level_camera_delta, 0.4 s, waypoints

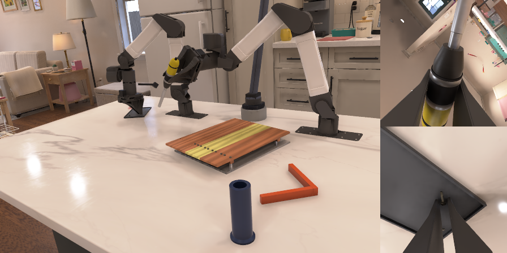R -271 395 1433, -6 100 -6, 70 0 -71, 11. L -90 187 1070, -78 -3 -63, 49 59 -64, 31. Camera 411, -3 32 95, 100 10 0

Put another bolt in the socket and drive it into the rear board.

R505488503503500496500 L500500500500500500495
